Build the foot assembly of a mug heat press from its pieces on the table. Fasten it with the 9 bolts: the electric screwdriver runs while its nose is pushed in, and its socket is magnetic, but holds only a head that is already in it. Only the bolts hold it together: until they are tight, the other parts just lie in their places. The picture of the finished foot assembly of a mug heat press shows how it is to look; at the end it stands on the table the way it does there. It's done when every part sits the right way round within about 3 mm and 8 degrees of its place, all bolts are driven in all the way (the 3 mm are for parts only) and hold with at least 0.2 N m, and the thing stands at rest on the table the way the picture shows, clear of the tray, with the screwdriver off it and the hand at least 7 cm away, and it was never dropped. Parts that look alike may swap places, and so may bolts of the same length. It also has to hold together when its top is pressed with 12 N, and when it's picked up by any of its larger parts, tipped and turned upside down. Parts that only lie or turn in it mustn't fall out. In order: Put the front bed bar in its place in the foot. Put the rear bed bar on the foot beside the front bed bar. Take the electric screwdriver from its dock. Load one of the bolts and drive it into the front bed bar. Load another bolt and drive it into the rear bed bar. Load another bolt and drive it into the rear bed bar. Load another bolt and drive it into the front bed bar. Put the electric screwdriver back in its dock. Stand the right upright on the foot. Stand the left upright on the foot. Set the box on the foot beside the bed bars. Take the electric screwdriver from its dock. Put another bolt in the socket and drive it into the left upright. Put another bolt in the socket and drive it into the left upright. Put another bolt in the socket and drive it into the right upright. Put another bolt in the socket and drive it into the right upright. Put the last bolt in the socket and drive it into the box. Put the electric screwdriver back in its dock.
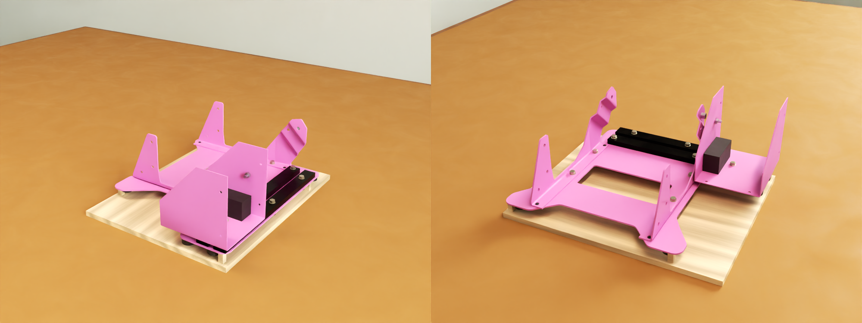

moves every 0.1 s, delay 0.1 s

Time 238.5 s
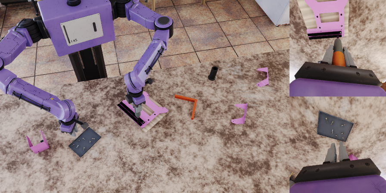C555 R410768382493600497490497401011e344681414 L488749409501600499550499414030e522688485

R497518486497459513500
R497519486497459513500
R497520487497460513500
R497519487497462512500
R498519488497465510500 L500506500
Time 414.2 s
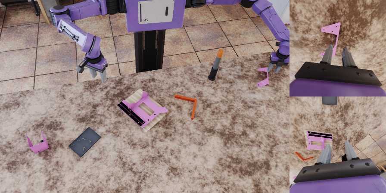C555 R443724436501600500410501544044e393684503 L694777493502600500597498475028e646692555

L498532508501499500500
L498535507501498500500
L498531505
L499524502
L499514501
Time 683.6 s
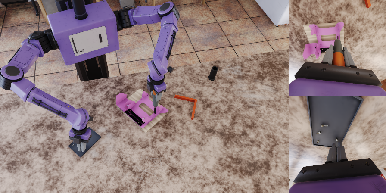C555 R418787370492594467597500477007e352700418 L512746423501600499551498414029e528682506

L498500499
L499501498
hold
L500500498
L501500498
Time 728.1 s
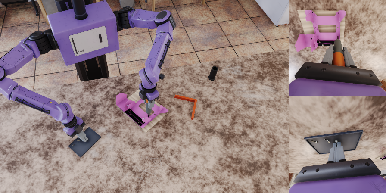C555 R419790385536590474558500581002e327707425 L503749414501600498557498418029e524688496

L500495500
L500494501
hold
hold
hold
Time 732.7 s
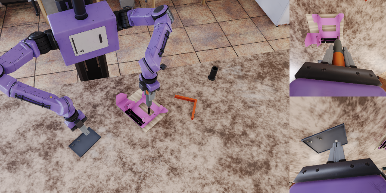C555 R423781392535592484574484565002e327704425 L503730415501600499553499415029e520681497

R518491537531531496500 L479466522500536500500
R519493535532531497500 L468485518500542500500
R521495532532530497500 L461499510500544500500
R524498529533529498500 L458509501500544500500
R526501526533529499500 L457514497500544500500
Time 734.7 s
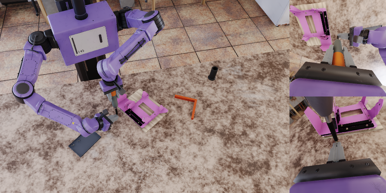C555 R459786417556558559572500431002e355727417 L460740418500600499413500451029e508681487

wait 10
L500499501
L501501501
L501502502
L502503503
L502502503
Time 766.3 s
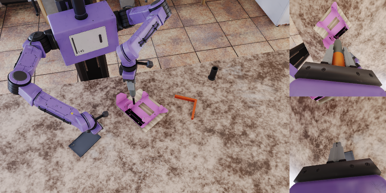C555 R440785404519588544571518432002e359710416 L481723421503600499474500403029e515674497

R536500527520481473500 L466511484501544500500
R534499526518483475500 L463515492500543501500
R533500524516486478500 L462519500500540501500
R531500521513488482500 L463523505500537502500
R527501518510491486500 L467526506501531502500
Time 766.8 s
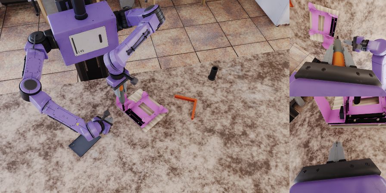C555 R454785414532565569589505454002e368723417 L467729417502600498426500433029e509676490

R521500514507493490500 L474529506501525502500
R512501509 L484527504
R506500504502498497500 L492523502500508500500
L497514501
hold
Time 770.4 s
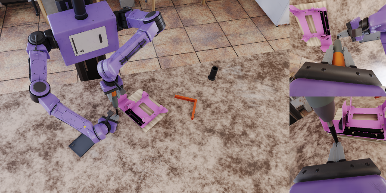C555 R460786417533558574591500460002e374726418 L460742419501600499412500452029e510682487

R500498500
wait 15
L499500500
hold
L499501500
L499501499
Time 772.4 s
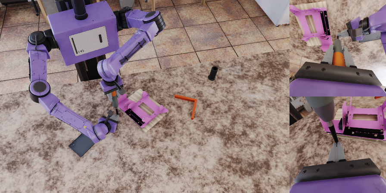C555 R460785417533558575592500460002e374726418 L460742419501600499412500452029e510681487

L499500499
hold
hold
L499500500
hold
L500500501500497501500
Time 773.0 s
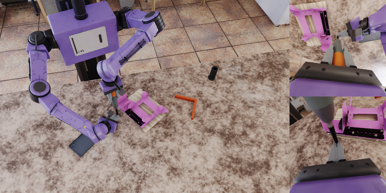C555 R460785417533558574592500460002e374726418 L460742419501600499412501452029e509682486

L500500501500480501500
L501500501499458501500
L500500501500440500500
L500500501500431500500
L499499501500428500500
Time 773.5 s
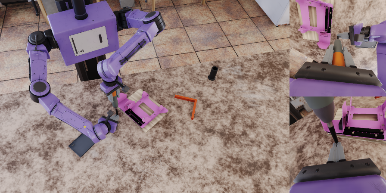C555 R460785417533558574592500460002e374726418 L460742419501600499441500419029e510682487

L499500501500427500500
L499500502499427500500
L499499502500429501500
L500500502500447501500
L500499501500469501500
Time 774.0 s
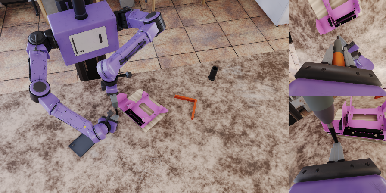C555 R460785417533558575592500460000e374726418 L460743419501600498535498406029e510682487

hold
hold
hold
hold
Le501504498
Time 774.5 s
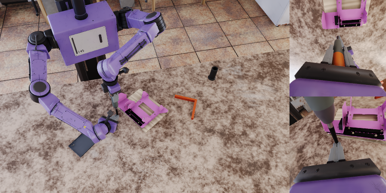C555 R460785417533558575592500460001e374726418 L460743419501600498552498414029e510683487

hold
hold
hold
hold
hold
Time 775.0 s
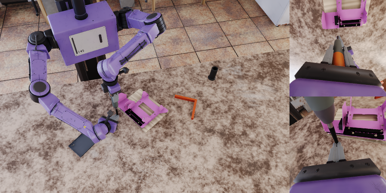C555 R460785417533558575592500460002e374726418 L460743419501600498551498414029e511684486

hold
hold
L499499501501500501500
hold
R500500500500500500515
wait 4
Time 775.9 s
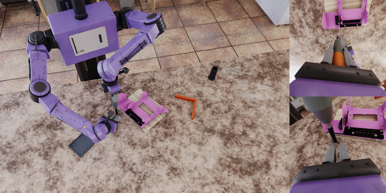C555 R460785417533558575592500460017e374726418 L460743420500600499551500414029e511684486

L500498500
hold
hold
hold
hold
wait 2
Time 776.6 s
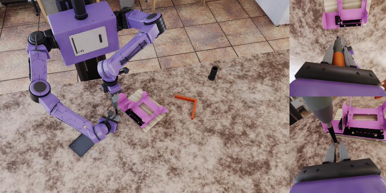C555 R460785417533558575592500460017e374726418 L460742420500600499551500414029e511684486

hold
hold
hold
R500500501
hold
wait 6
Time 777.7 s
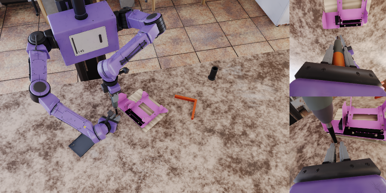C555 R460785417533558575592500460017e374727418 L460742420500600499551500414029e511684486

hold
hold
hold
hold
hold
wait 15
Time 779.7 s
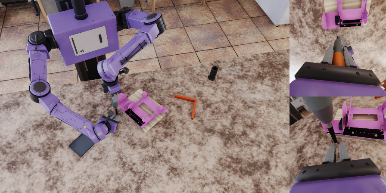C555 R460785417533558575592500460017e374726418 L460742420500600499551500414029e511684486

hold
hold
hold
hold
hold
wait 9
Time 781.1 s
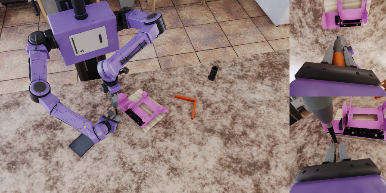C555 R460785417533558575592500460017e374726418 L460742420500600499551500414029e511684486

hold
hold
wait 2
R499499499
R495494493
R490489484498501502492 L500498501
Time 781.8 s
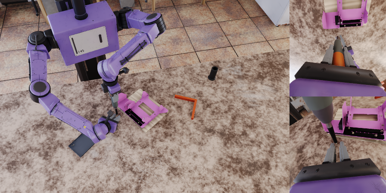C555 R460785417533558575592500460017e374726418 L460742420500600499551500414029e511684486

R477486473493505507500 L502490502
R465487465486509513500 L504480503
R453491462480513520500 L513470509
R446494462475516524500 L522464515499500499500
R445497463472518527500 L532460521
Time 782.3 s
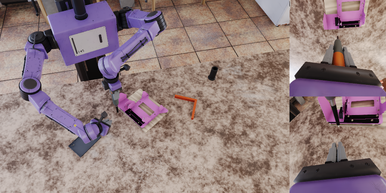C555 R446781404529576559585507448007e362716416 L463735421500600499551499414029e512680490

R445498465471519528500 L539458525
R446498465471519529500 L543458528
R445497465471519529500 L544463528
R444496465471518530500 L537486525
R443495465471518529500 L528512519
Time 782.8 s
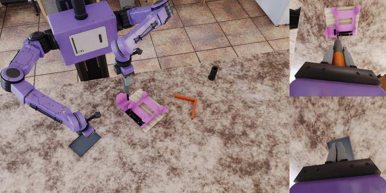C555 R424780390505598519564512424007e351700418 L479721432501600498551498414029e521675504

R443495466472517528500 L516535513501500500500
R444497466474516525500 L508545507
R451505471479513521500 L502546504
R461513477484510516500 L499542502
R476520486490506510500 L499535501
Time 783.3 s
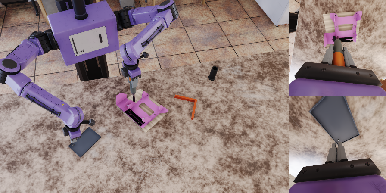C555 R405780379476597491546503411007e350692420 L483735435501600499551499414029e527680506

R488521492495503506500 L499527500
R496516497 L499517499
R499509499
hold
hold
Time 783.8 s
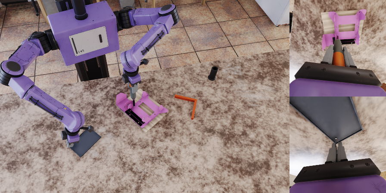C555 R400787376469594486542500409007e353694419 L483744435500600499551499414029e529685505

hold
hold
hold
hold
hold
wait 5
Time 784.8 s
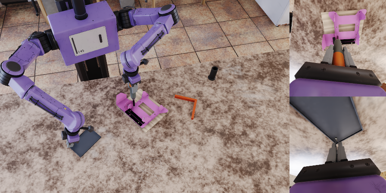C555 R401787376469594486542500409007e353694419 L483744435501600499551499414029e529685505

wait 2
L499500501
L498502502
L498504503
L499504502
L499504501
hold
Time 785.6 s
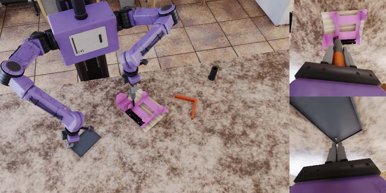C555 R400787376469594486542500409007e353694419 L482746435501600499551499414029e529685505

L500502500
L500501501
L500501501
hold
hold
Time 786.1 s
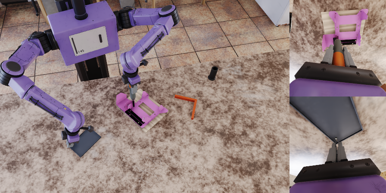C555 R400787376469594486542500409007e353694419 L482747435500600499551499414029e529686505

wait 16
L500499500
L500501500
L500504500
L500506500
L500507500
L500508500
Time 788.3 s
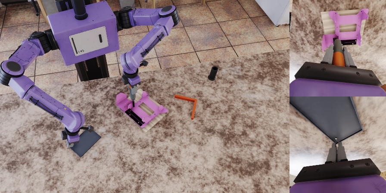C555 R400787376469594486542500409007e353694419 L482748435500600499551499414029e529686504

L500506500
L500504500
hold
L500504500
hold
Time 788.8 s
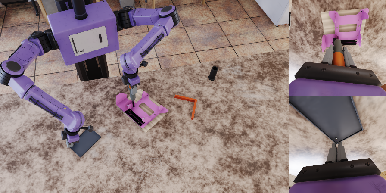C555 R400787376469594486542500409007e353694419 L482748435501600499551499414029e529686504

L500505500
hold
hold
hold
hold
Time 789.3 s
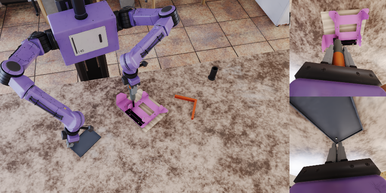C555 R400786376469594486542500409007e353694419 L482749435501600499551499414029e529687504

hold
hold
L501504500
L501505500
hold
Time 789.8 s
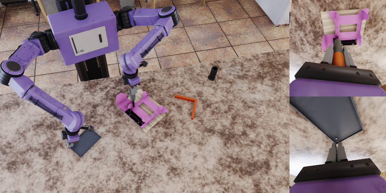C555 R400786376469594486542500409007e353694419 L482749435501600499551499414029e529687504

hold
hold
hold
R500498499499499501500 L500505500
R499493498498496502500
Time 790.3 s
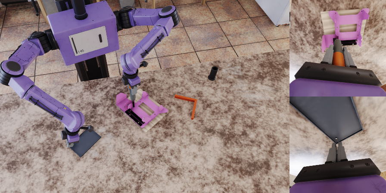C555 R400786376469594486542500409007e353694419 L482749435500600499551499414029e529687504

R499490498496491505493
R499490499493484509500
R499494499490479512500
R499498498489477514500 L501505500
R499502497490477513500
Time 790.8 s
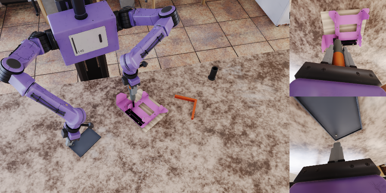C555 R400784376464589472557498418000e356690421 L482749435501600499551499414029e529687504

R500504497492479512500
R501506498493483510500
R501509498495488507500
R501509499497493504500 L500505500
hold
